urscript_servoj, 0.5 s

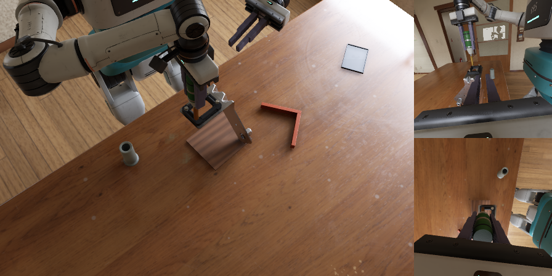R joints 111 20 -87 91 -70 99 -16, 429 -48 1068, 0 0 -100, -100 0 0, 38. L joints -45 59 31 132 -41 54 -79, 305 170 1000, 25 -95 -17, -96 -26 4, 17. Torso joints 340. Base. Camera 868 -302 1828, -38 25 -89, 55 83 0
servoj([1.9348, 0.3433, -1.5182, 1.5939, -1.2192, 1.7307, -0.2810]) # right
rq_move(180) # right
servoj([-0.7914, 1.0305, 0.5452, 2.3045, -0.7110, 0.9401, -1.3848]) # left
rq_move(222) # left
set_torso([0.340])
set_base([0.000, 0.000, 0.0000])

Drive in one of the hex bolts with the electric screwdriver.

servoj([1.9298, 0.3445, -1.5203, 1.5964, -1.2228, 1.7266, -0.2813]) # right
rq_move(200) # right
servoj([-0.7910, 1.0315, 0.5447, 2.3043, -0.7112, 0.9393, -1.3841]) # left
set_base([0.000, 0.000, 0.0004])
